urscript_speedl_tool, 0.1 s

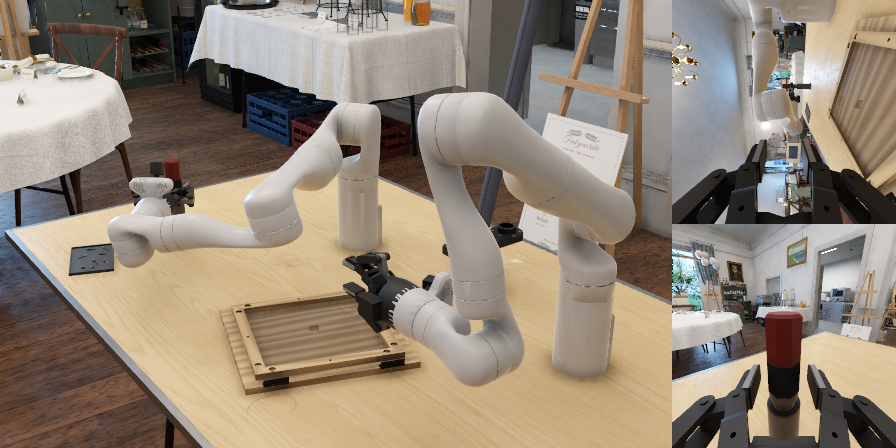R -384 682 1918, 10 1 99, 99 0 -10, 52. L 20 629 1322, -56 0 83, 0 100 0, 38. Camera 821, -1 37 93, 100 2 0

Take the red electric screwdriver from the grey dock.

speedl(in_tool([0.000, 0.003, 0.052, 0.00, 0.00, 0.00]), a=5) # right
rq_move(99) # right
speedl(in_tool([0.000, 0.000, 0.000, 0.00, 0.00, 0.00]), a=5) # left
rq_move(141) # left
